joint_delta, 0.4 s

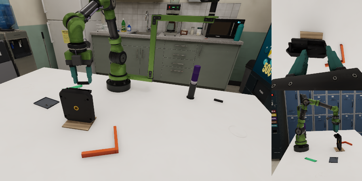R joints 18 11 18 102 -27 82 -42, 377 -11 210, -1 0 -100, -35 94 0, 48. Camera 877 353 468, -86 -22 -47, -26 96 3

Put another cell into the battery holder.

R533511457498510486563495
